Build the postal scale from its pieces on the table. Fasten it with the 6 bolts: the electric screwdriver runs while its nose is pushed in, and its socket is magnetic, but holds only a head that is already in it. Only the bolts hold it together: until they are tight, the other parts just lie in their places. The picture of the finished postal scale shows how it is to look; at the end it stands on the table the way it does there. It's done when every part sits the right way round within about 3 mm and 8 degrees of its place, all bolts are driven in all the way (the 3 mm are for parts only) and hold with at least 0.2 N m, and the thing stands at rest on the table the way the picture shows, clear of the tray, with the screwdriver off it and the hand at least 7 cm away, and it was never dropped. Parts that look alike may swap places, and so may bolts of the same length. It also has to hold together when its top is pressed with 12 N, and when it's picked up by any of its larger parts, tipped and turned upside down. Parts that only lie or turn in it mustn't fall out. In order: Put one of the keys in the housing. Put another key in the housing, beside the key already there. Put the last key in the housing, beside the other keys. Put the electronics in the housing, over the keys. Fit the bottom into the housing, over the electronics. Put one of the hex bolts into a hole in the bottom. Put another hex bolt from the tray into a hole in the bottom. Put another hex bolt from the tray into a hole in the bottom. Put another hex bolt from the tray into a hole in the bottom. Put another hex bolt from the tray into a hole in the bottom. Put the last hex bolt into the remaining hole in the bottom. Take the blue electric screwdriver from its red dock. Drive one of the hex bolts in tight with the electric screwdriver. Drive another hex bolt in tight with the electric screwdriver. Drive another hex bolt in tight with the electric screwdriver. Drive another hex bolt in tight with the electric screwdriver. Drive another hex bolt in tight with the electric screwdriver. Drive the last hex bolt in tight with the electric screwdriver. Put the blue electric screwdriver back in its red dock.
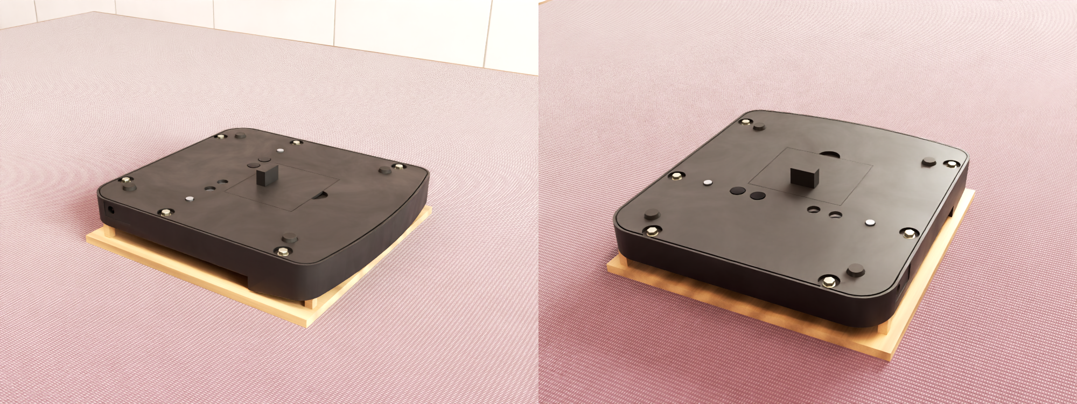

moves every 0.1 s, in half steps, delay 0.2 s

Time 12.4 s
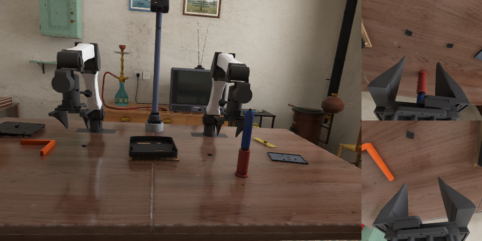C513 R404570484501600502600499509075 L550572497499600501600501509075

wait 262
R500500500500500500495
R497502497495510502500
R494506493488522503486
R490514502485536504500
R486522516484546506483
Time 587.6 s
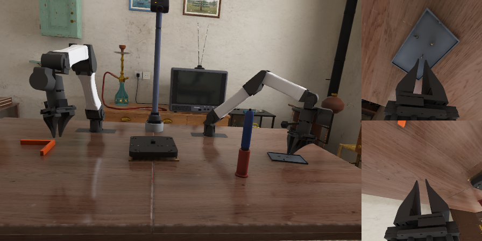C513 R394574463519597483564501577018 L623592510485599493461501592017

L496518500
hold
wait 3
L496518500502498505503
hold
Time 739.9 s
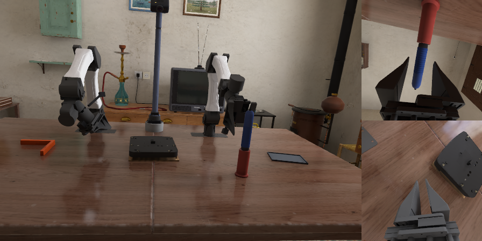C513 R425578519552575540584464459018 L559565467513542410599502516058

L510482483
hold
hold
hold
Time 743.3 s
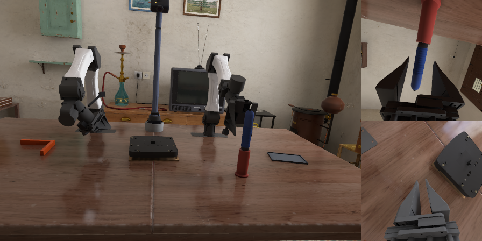C513 R425578519552575540584464459018 L559565465514542410599503516058

L509506440
L504506447
L496504455497502503500
L489500465497504503500
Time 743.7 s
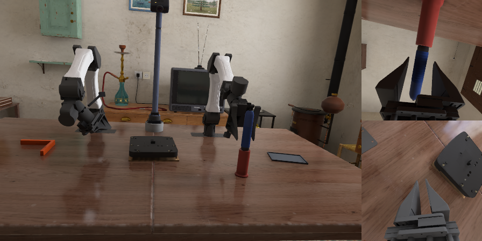C513 R425578519552575541584464459018 L560567459513544411599503516058

L487494470
L490490478
hold
hold
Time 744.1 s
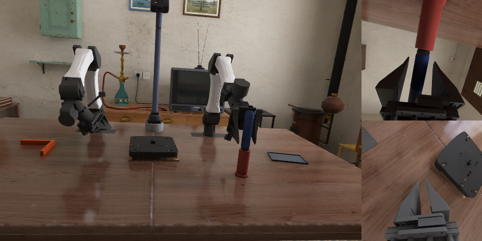C513 R426578519552575541584464459018 L560568456513544411599503516058

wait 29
L494492489497502501500
L499492497497500501500
L500492500498500499460
L500492500498500499460
L500492500498500499460
L500492500498500499468
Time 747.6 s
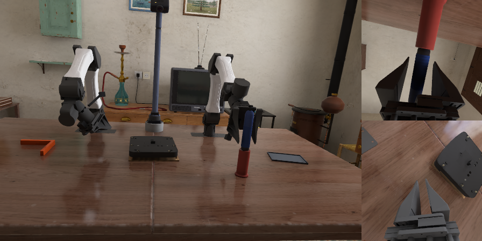C513 R426578519552575541584464459018 L560568456513544411599503516043

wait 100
L502474496492500499500
L504434486482498496500
L505408483477498497500
L505400485478498495500
L503390488480498496500
L502378490483500495500
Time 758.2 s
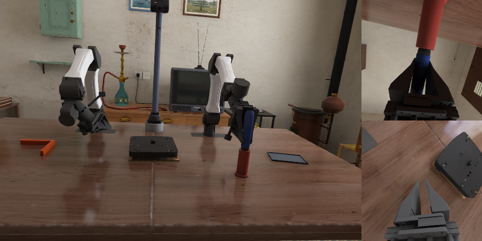C513 R426578519552575541584464459018 L560568456513544411599503516030

L500366491
L497352492
L495336491
L494318489476502494500
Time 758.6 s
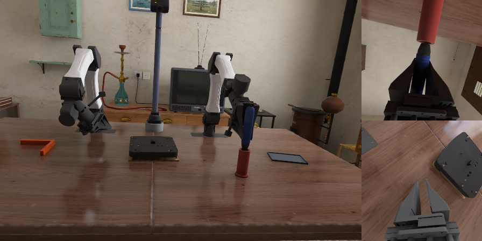C513 R426578519552575541584464459018 L560562457513545412599503516030

L489308486472504494500
L475310487469508495500
L459324488469512497500
L438348492469518497500
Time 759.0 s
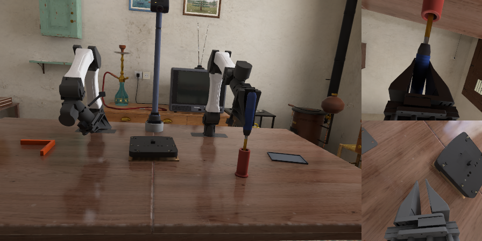C513 R426578519552575541584464459018 L559547456513543411599503515030

L416376493470522498500
L395410495472526499500
L376434500474530499500
L363450509476534500500
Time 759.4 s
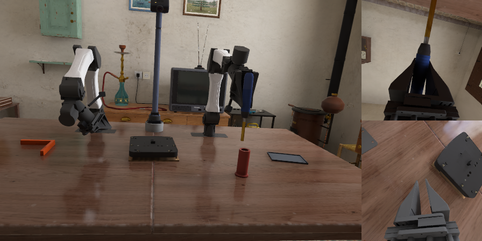C513 R426578519552575541584464459018 L550535455506538408600503507030

L358462520476536500500
L356468528475536502500
L359464532472536503500
L363454533470536504500
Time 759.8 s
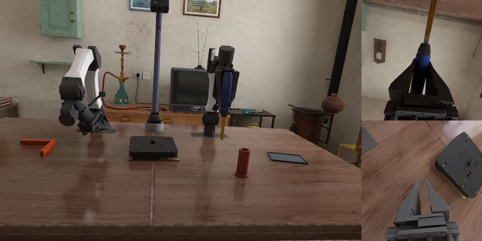C513 R426578519552575541584464459018 L532539458492540409600503493030

L366446537469536506500
L367444538466536507500
L376446539467534510500
L388454540469530510500
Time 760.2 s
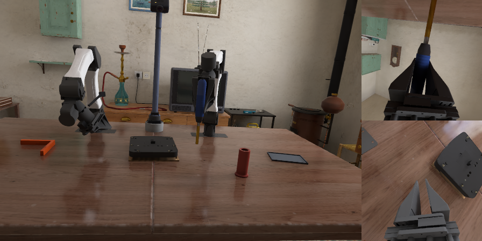C513 R426578519552575541584464459018 L510546467474541413596503473030

L406460535471526511500
L424460528474522510500
L441464515475516511500
L453472503479512508500
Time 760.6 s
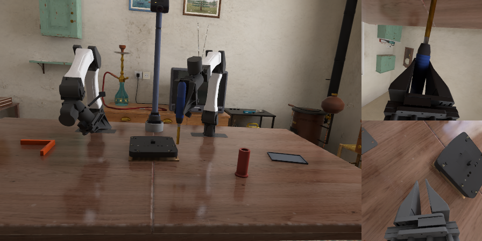C513 R426578519552575541584464459018 L497550474463541417592504461030

L463478495481508509500
L473474488
L480470485482502507500
L484466482
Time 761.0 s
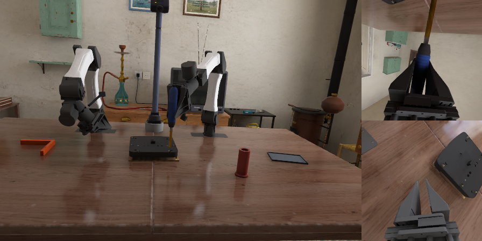C513 R426578519552575541584464459018 L492555478459542419590504456030

hold
hold
hold
hold
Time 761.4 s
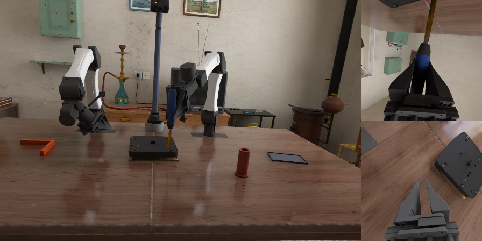C513 R426578519552575541584464459018 L492556478459542419590503456030

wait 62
L487454479481500509500
L489436480476500514500
L492422479473498516500
L496418479472498518500
L499420478
L502426481474498519500
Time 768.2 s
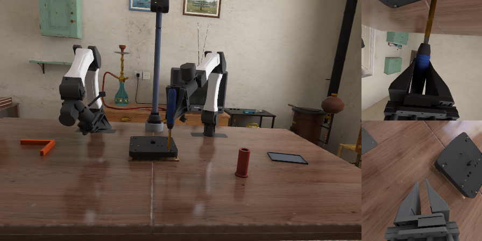C513 R426578519552575541584464459018 L492556478459542419590504456030

L505432483
L506438485477496518500
L505442485478498514500
L497446483480498511500
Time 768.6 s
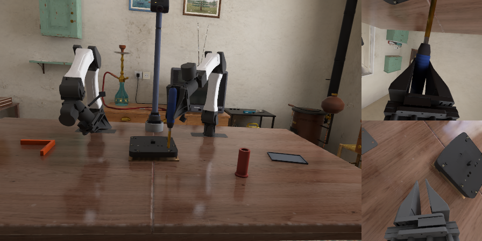C513 R426578519552575541584464459018 L493555478459540418590505457030

L490448478482500507500
L486448478482500505500
L484450477
L484450477483500503500
L485452476
L482452477483500503500
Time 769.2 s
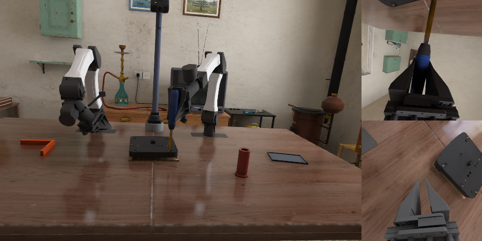C513 R426578519552575541584464459018 L493557478459541418590505457030

hold
L482446477483502503500
L483444475
L483442475
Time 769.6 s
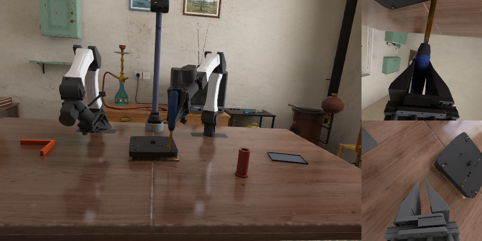C513 R426578519552575541584464459018 L493558478460542419590504457030

L482446477
L485458480485500504500
L488470484488500503500
L491480485492500503500
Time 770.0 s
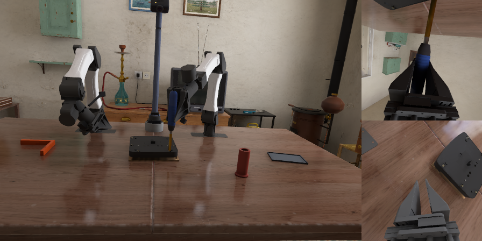C513 R426578519552575541584464459018 L492558478460543419590504457030

L490482487
L489480484492502503500
L487474481
L485472480491502505500
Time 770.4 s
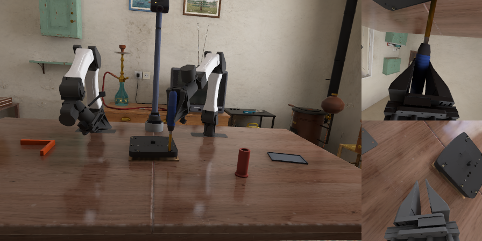C513 R426578519552575541584464459018 L492558478460543419590504457030

L488474482
L498478490492498503500
L505482498493498501500
L507488503496496500500
